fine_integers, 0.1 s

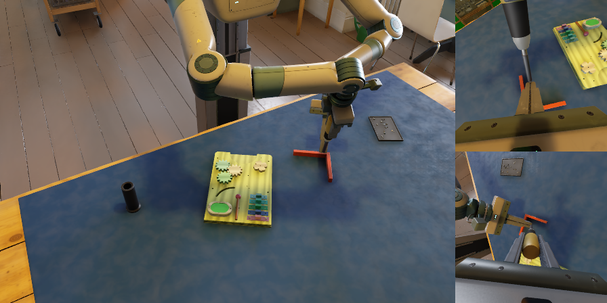R 597 6 1004, -26 24 -93, 85 -39 -34, 34. L 541 55 848, 45 -37 -81, -64 -77 0, 2. Base. Camera 1206 -673 1736, -64 34 -69, 47 88 0
59659,582,100403,-23622,-14807,1337,3446,54061,5472,84801,26361,-9634,8542,176,0,0,0

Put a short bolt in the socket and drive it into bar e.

59650,586,100500,-23617,-14803,1341,32,54020,5472,85007,26414,-9690,8567,0,-1,-1,-3
